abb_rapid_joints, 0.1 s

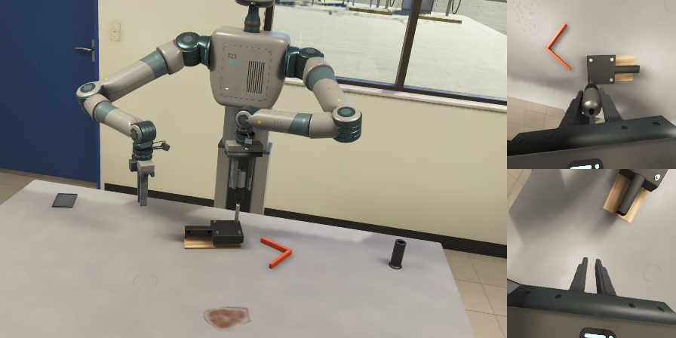R joints 53 48 -72 108 -115 88 -67, 537 -270 147, 0 1 -100, 83 56 0, 19. L joints 76 26 -99 126 71 -86 126, 422 59 212, 0 0 -100, 41 -91 0, 37. Torso joints 855. Camera 2166 275 1020, -92 -9 -39, -14 99 10
T_ROB_R: MoveAbsJ [53.4,47.8,-71.8,108.2,-115.5,87.7,-66.9], vmax, fine, tool0;
T_ROB_R: g_MoveTo 18.5;
T_ROB_L: MoveAbsJ [75.8,25.6,-98.6,125.7,70.8,-85.8,125.9], vmax, fine, tool0;
T_ROB_L: g_MoveTo 36.6;
Set_torso [855.2];

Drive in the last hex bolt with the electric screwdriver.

T_ROB_R: MoveAbsJ [53.5,47.8,-71.8,108.2,-115.4,87.7,-66.9], vmax, fine, tool0;
T_ROB_R: g_MoveTo 18.0;
T_ROB_L: MoveAbsJ [75.5,25.5,-98.9,125.6,70.2,-85.6,126.0], vmax, fine, tool0;
T_ROB_L: g_MoveTo 9.8;
